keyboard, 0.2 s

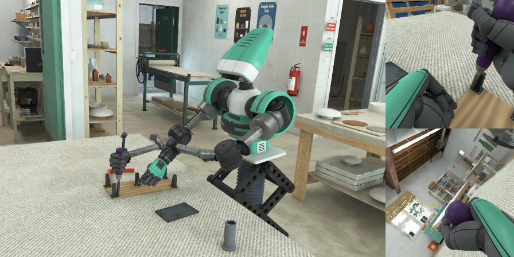R -235 500 1366, 69 -15 -70, -72 -15 -68, 0, tips 35 62 103, 19 35 71, 6 36 68, -10 32 63, -22 31 60. L -200 631 1446, -64 76 2, 3 0 100, 0, tips 21 -44 81, 17 -47 124, 6 -43 74, -10 -40 66, -22 -39 60. Base. Camera 686, 1 25 97, 100 -5 0

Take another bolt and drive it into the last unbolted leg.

-
